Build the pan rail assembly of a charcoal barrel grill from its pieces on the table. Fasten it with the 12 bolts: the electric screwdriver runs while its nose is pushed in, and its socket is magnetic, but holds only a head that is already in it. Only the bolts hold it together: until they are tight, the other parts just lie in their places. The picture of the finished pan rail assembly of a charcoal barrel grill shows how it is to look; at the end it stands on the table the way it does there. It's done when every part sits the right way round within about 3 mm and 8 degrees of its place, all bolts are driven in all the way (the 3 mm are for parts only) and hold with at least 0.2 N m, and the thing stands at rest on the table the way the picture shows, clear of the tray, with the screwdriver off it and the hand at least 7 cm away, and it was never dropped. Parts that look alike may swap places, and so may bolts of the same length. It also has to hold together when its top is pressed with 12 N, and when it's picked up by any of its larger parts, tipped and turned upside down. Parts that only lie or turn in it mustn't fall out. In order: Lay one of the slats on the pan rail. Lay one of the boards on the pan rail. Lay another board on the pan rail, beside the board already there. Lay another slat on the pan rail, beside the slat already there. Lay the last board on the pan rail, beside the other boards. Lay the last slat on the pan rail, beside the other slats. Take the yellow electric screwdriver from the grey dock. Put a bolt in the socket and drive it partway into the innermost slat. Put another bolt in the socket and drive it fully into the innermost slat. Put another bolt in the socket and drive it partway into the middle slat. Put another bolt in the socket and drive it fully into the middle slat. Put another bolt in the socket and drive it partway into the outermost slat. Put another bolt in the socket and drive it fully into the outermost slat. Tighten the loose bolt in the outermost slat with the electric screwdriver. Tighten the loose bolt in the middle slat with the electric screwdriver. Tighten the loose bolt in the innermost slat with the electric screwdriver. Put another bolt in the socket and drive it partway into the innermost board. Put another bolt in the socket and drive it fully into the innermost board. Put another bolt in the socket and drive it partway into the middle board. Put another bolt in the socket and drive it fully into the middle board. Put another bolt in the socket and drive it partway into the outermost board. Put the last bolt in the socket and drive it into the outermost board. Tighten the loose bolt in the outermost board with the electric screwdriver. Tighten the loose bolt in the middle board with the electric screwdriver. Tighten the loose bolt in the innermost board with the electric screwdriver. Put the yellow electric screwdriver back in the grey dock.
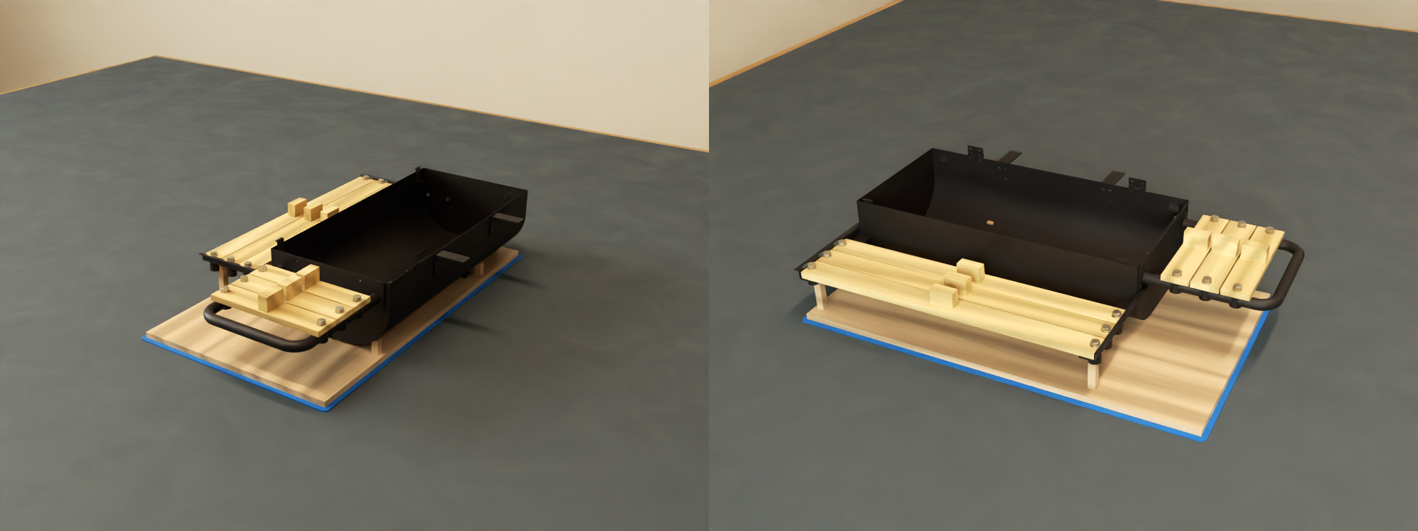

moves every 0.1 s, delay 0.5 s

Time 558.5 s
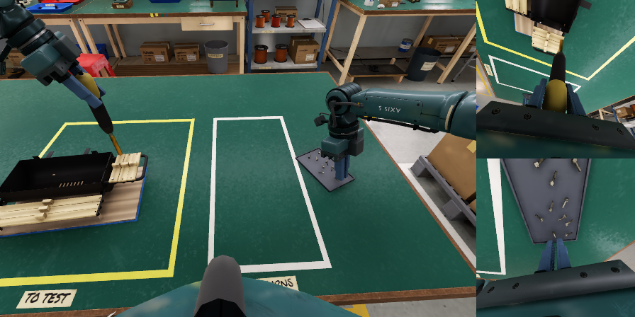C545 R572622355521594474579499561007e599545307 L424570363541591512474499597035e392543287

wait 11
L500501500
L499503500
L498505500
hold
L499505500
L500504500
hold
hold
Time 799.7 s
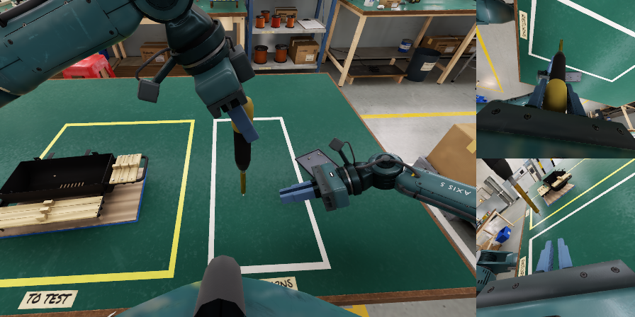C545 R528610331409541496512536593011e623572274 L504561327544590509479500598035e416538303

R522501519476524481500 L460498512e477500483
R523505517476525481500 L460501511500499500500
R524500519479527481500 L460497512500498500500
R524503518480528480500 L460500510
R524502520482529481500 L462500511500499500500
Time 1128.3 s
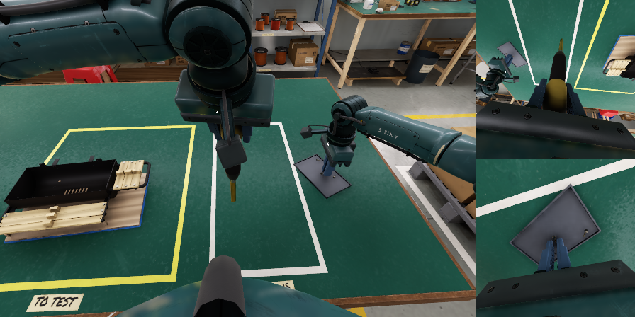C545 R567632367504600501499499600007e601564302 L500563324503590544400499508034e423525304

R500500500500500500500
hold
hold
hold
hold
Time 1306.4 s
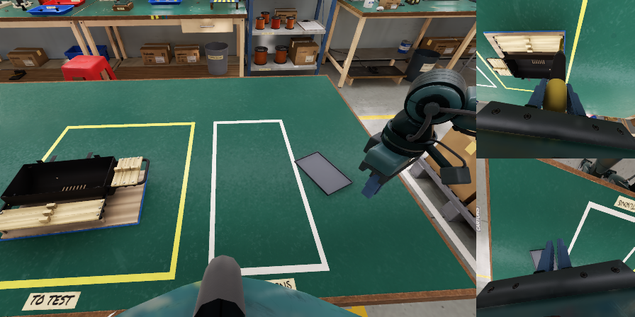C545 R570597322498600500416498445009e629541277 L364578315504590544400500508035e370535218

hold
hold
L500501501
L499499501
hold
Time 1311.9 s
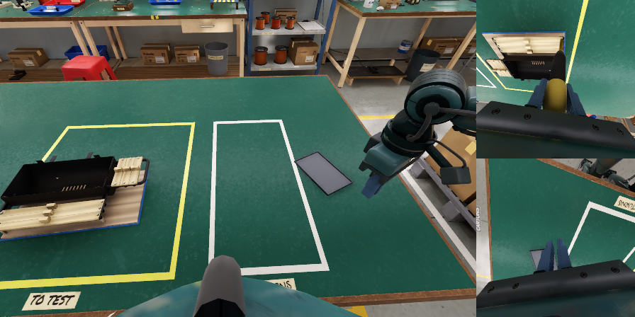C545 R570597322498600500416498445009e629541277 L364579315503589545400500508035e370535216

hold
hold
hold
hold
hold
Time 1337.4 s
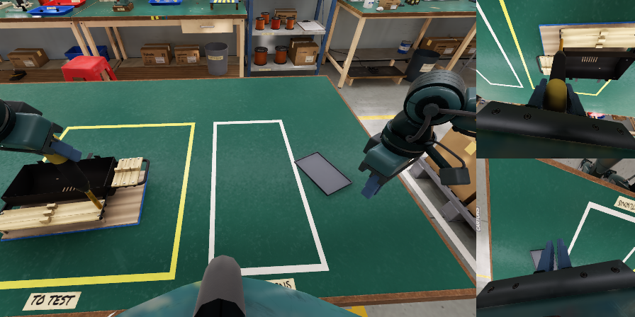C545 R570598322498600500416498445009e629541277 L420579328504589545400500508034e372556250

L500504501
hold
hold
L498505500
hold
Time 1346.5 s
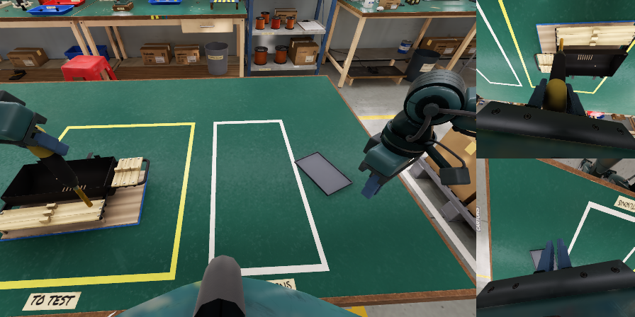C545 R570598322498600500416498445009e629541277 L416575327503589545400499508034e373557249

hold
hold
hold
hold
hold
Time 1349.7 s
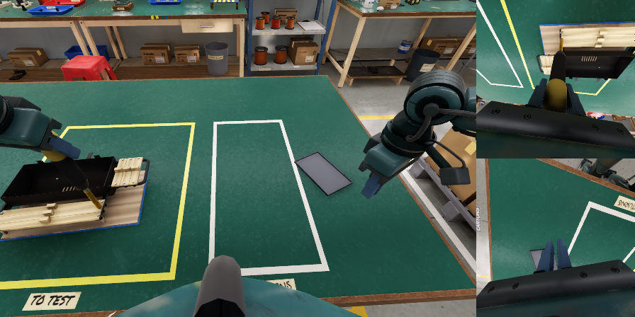C545 R570598322498600500416498445009e629541277 L420578328503589545400499508034e374559252

hold
hold
hold
hold
hold
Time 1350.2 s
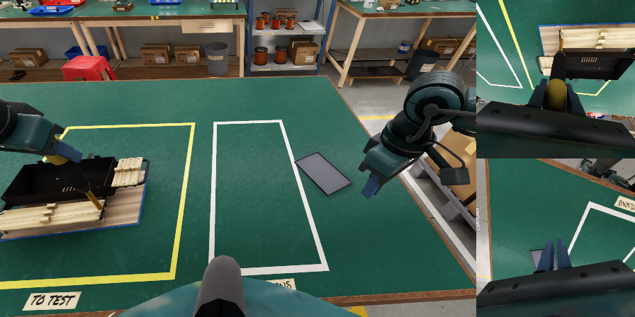C545 R570598322498600500416498445009e629541277 L420580328503589545400499508034e373559251

L501504500
L501505500
hold
L500504500
L500505500
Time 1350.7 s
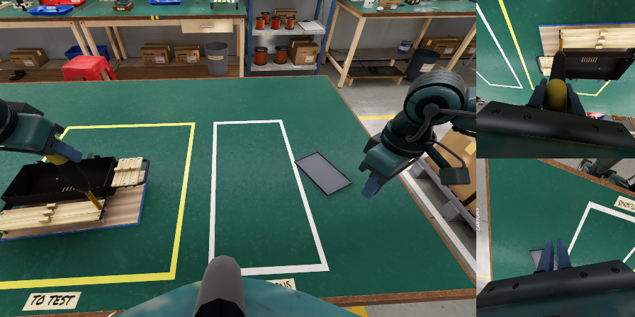C545 R570598322498600500416498445009e629541277 L420580328503589545400499508034e373559251

L501503500
L501503500
L501504500
hold
hold
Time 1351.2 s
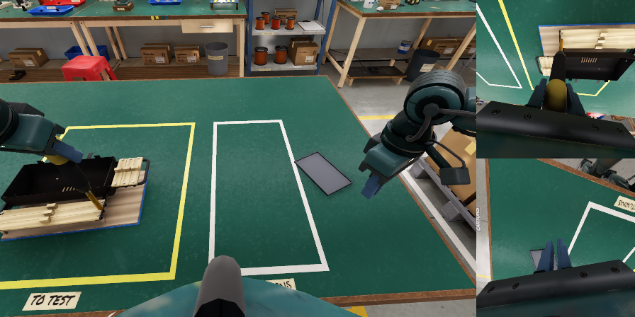C545 R570598322498600500416498445009e629541277 L420580328502589545400499507035e374559251

hold
L501505500
hold
L500504500
hold
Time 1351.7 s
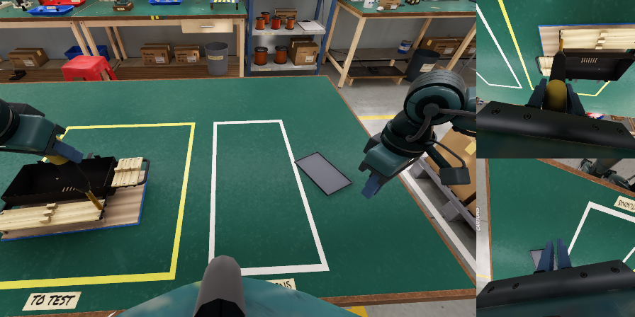C545 R570598322498600500416498445009e629541277 L420580328503589545400499507035e374559251

hold
hold
hold
hold
Le502507500
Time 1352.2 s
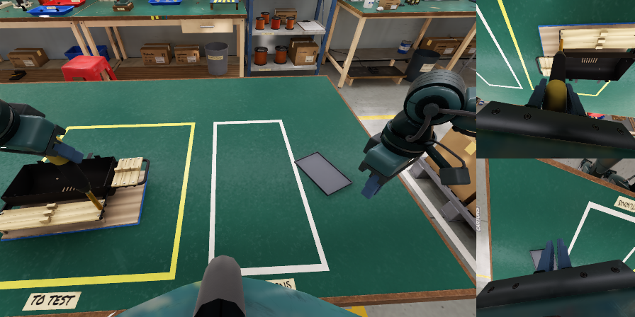C545 R570598322498600500416498445009e629541277 L420580328503589545400499508035e373559251

hold
hold
hold
L501499500
L500493500
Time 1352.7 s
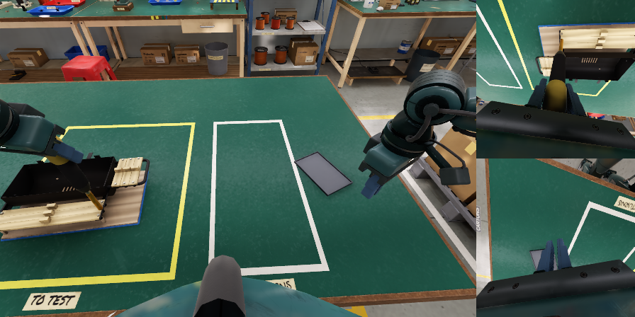C545 R570598322498600500416498445009e629541277 L420580328503589545400499508035e373559251

L500491506
L498489512
L499493513
L498500509
L499503504
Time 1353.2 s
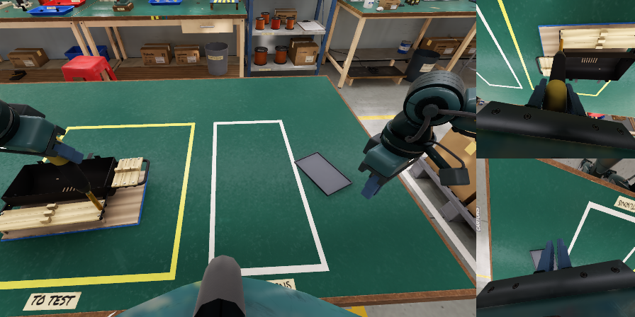C545 R570598322498600500416498445009e629541277 L420580328503589545400499508035e374561251

hold
hold
hold
L500499499500499500500
hold
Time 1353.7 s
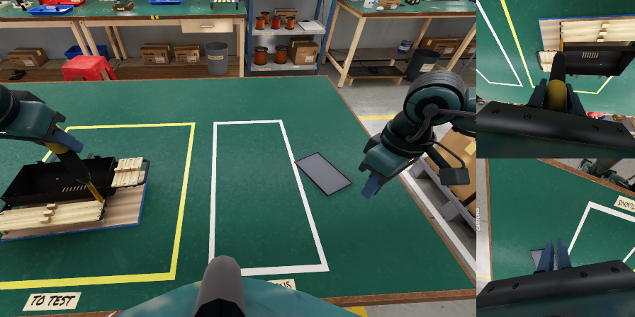C545 R570598322498600500416498445009e629541277 L419578332503589545400499508035e376562256

hold
hold
hold
hold
hold
hold
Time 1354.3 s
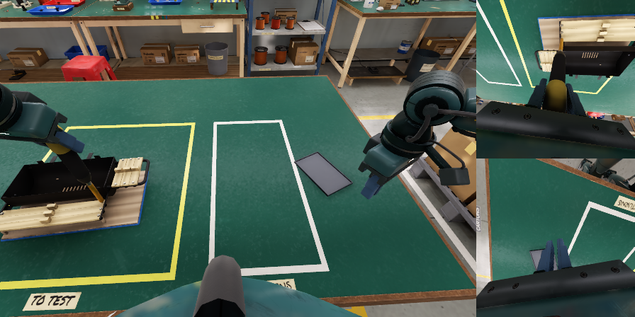C545 R570598322498600500416498445009e629541277 L419578333503589545400499507035e376563256

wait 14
L500501500
L500505500
L500509500
L500510499
hold
L499506500
L498505501
L499504501
hold
L500503500
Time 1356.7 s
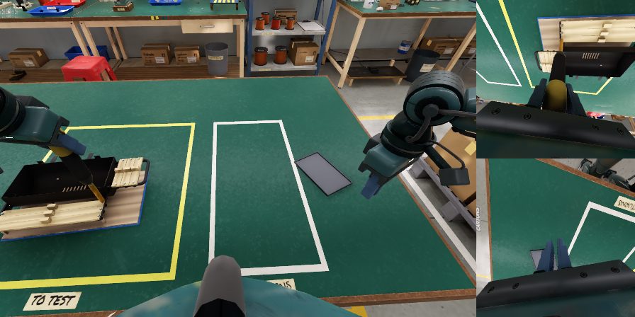C545 R570598322498600500416498445009e629541277 L419580333503589546400500507035e376563255

L500504500
hold
L500504500
hold
L500505501
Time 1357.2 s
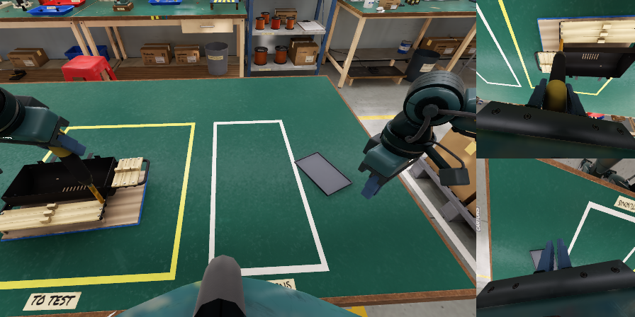C545 R570598322498600500416498445009e629541277 L419580333503589545400499507035e376563255

hold
hold
hold
hold
hold
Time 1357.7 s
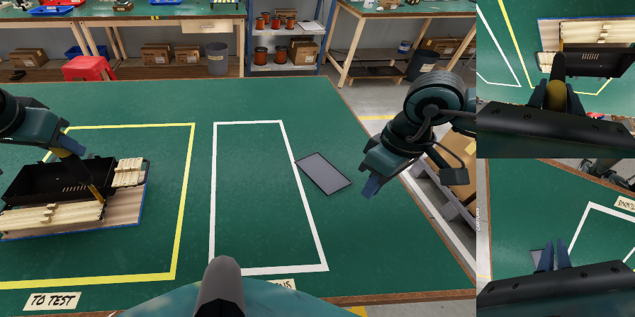C545 R570598322498600500416498445009e629541277 L419580333503589545400499507035e376563255

L500504500
hold
hold
hold
hold
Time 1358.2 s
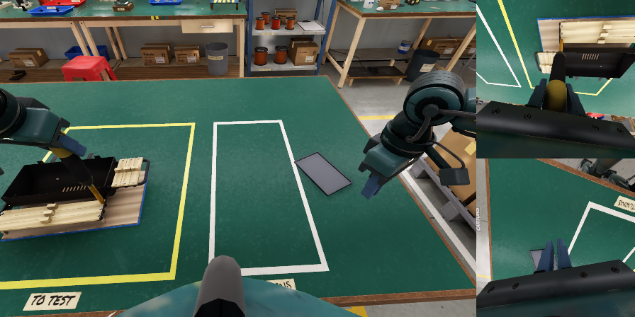C545 R570598322498600500416498445009e629541277 L419581333503589545400499507035e376563255

hold
hold
L500504500e501506500
hold
hold
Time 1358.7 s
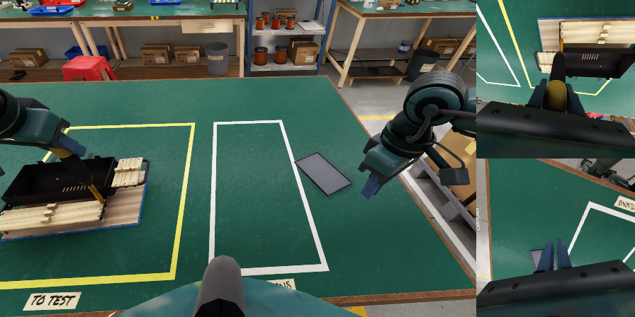C545 R570598322498600500416498445009e629541277 L419581333503589545400499507035e376563255

L500504500
hold
hold
hold
hold
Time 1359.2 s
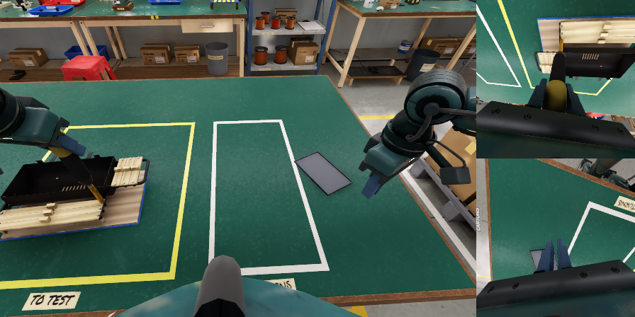C545 R570597322498600500416498445009e629541277 L419580333503589545400499507035e376564255

hold
hold
hold
hold
hold
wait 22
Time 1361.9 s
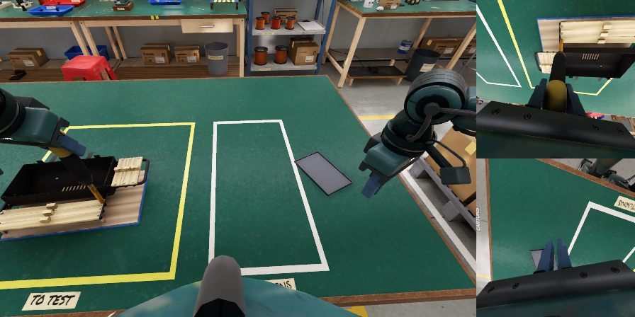C545 R570597322498600500416498445009e629541277 L419580333503589545400499507035e376564255

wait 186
L500503500
L500501500
L501499500
L501498500
L501496500
L500492500
L500483499
L500475499
L500470500
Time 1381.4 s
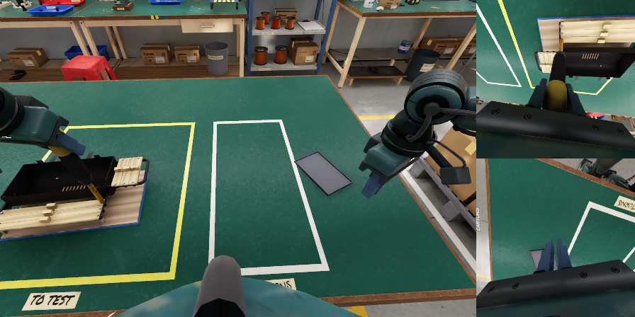C545 R570597322498600500416498445009e629541277 L419580333503589545400499507035e376564255

L500468500
L500472500e499484508
L500479499e496481502
L499487499
hold
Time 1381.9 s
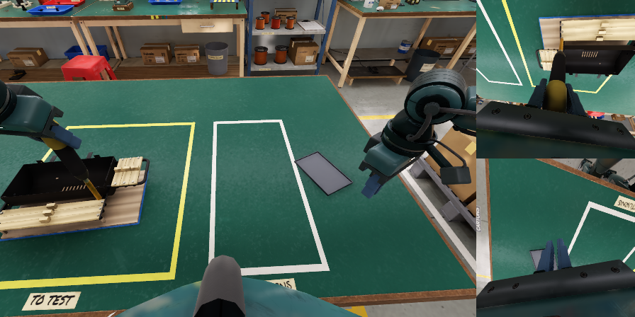C545 R570597322498600500416498445009e629540277 L419574332503589545400499508035e377562258

hold
hold
hold
L500499500
hold
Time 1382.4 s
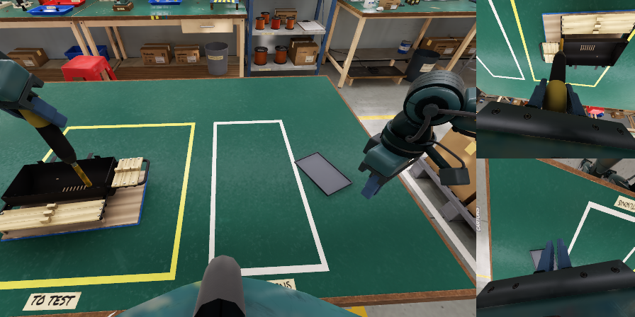C545 R570598322498600500416498445009e629541277 L419562332503589545400499507035e377556262

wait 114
B500501500
B500503500
B500507500
B500510500
B500514500
B500516500
B500520500
B500522500
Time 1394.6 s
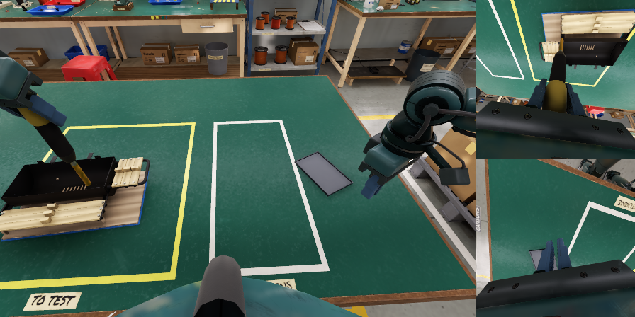C545 R570598322498600500416498445009e629541277 L419562332503589545400499508035e377556263

B500525500
B500527500
B501530500
B501532500
B500535500
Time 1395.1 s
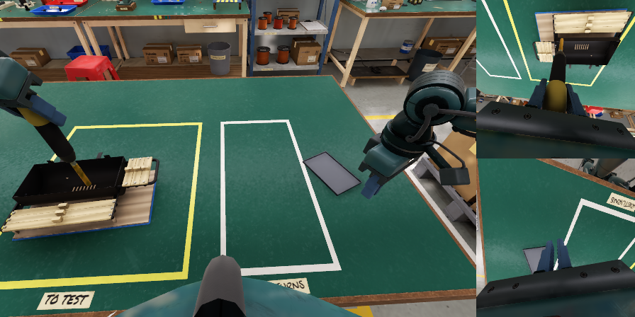C545 R570598322498600500416498445009e629541277 L419562332503589545400499508035e377556263

B500536500
B500538500
B500538500
B500540500
B500540500
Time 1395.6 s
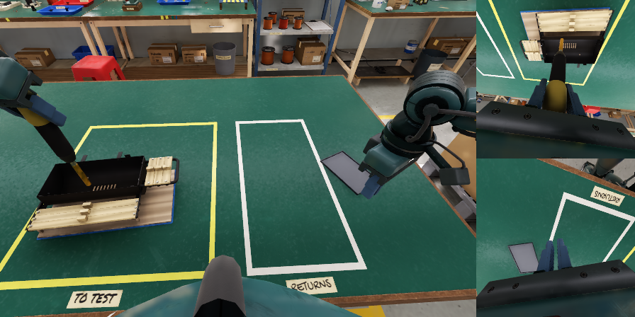C545 R570598322498600500416498445009e629541277 L419562332503589545400499508035e377556263

B501541500
B501541500
B500542500
B500541500
B500540500
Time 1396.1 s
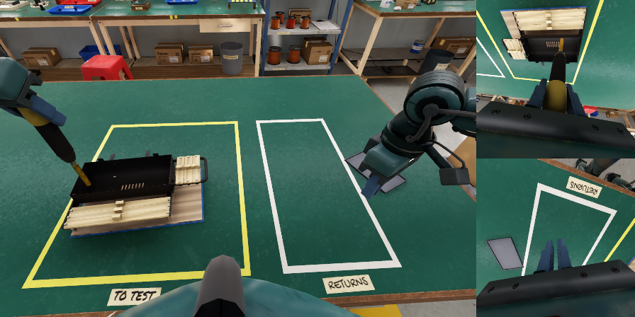C545 R570598322498600500416498445009e629541277 L419562332503589545400499508035e377556263

B500539500
B500539500
B500538500
B501536500
B501533500
